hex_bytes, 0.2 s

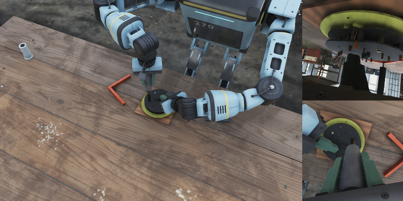R -35 873 715, 0 100 0, -100 0 -5, 31. L 29 1008 731, -46 57 68, -83 0 -56, 0. Base. Camera 1068, -2 82 58, 100 3 0

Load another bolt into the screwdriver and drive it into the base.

7F580481B800800800FED800800800800800800FFF800800800
